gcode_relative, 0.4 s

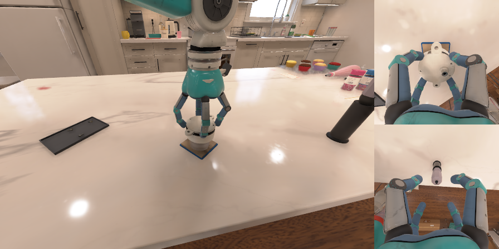R 428 -464 285, 0 0 -100, -57 -82 0, 74, tips 0 -44 123, 43 0 123, 0 43 123, -43 0 123. L 431 -63 75, 0 -1 -100, -3 -100 1, 66, tips 0 40 123, 40 0 123, 0 -40 123, -40 0 123. Base. Head -5 35. Camera 165 -7 258, 82 -7 -57, -8 -100 0

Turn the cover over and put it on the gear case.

T1 G91 G1 X0.0 Y0.0 Z0.0 A0.0 B0.0 C0.0 S73.9
T2 G91 G1 X-0.3 Y-0.4 Z-2.6 A0.0 B0.0 C0.0 S51.7
